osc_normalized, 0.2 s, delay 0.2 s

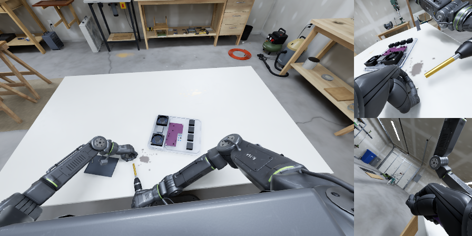R 146 175 775, -24 59 -77, -12 77 62, 0, tips 29 55 86, 17 33 55, 5 30 58, -7 25 56, -17 24 54. L 373 213 757, -30 -13 -95, -38 92 -1, 0, tips 16 -34 89, 16 -45 91, 6 -37 54, -9 -36 48, -19 -35 43. Base. Head -6 54. Camera 125 -6 1454, 58 -6 -81, -10 -99 0

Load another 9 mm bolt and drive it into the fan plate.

[0.015, 0.001, -0.009, 0.000, 0.000, 0.000, 1.00, 0.000, 0.000, 0.000, 0.000, 0.000, 0.000, 0.000, 0.000, 0.000, 0.000, 0.000, 0.000, 0.000, 0.000, 0.000, 0.000, 0.000, 0.000, 0.000, 0.000, 0.000, 1.00, 0.000, 0.000, 0.000, 0.000, 0.000, 0.000, 0.000, 0.000, 0.000, 0.000, 0.000, 0.000, 0.000, 0.000, 0.000, 0.000, 0.000, 0.000, 0.000, 0.000]
